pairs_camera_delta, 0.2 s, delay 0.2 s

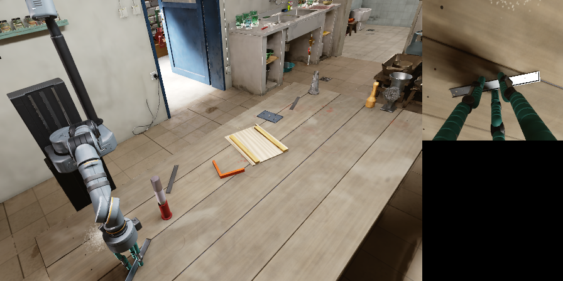R -285 452 940, 11 81 58, -27 -54 80, 33. Base. Camera 1657, -10 -81 -58

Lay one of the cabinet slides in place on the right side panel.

position x=-2 y=-15 z=-11 grip=-10
